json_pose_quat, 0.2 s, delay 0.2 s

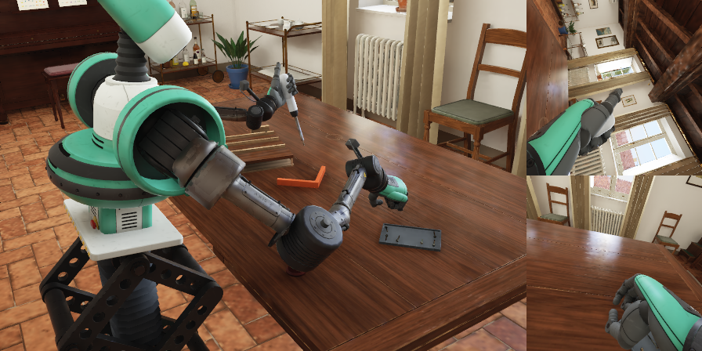R 638 -132 53, 15 40 -90, 96 -27 4, 1, tips 18 35 107, 18 59 108, 7 43 74, -10 40 66, -21 39 60. L 698 354 308, 81 -32 48, -40 -91 7, 0, tips 68 -94 79, 21 -36 78, 5 -29 67, -11 -27 63, -27 -33 69. Base. Camera -230 -1033 706, 44 79 -41, 86 -50 -4
{"right": {"position": [0.638, -0.132, 0.053], "rotation": [0.116, -0.774, -0.593, -0.188], "gripper": 0.001, "thumb": [0.018, 0.035, 0.107], "index": [0.018, 0.059, 0.108], "middle": [0.007, 0.043, 0.074], "ring": [-0.010, 0.040, 0.066], "little": [-0.021, 0.039, 0.060]}, "left": {"position": [0.698, 0.354, 0.308], "rotation": [0.193, 0.504, -0.077, 0.839], "gripper": 0.000, "thumb": [0.068, -0.094, 0.079], "index": [0.021, -0.036, 0.078], "middle": [0.005, -0.029, 0.067], "ring": [-0.011, -0.027, 0.063], "little": [-0.027, -0.033, 0.069]}, "base": [0.000, 0.000, 0.000]}

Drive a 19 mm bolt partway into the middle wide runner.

{"right": {"position": [0.614, -0.186, 0.041], "rotation": [0.041, -0.842, -0.530, -0.091], "gripper": 0.002, "thumb": [0.018, 0.034, 0.107], "middle": [0.007, 0.043, 0.075], "ring": [-0.010, 0.040, 0.067]}, "left": {"position": [0.708, 0.443, 0.311], "rotation": [0.075, 0.577, -0.084, 0.809], "thumb": [0.064, -0.095, 0.080], "index": [0.022, -0.037, 0.073], "middle": [0.005, -0.031, 0.060], "ring": [-0.011, -0.030, 0.059], "little": [-0.027, -0.033, 0.065]}}
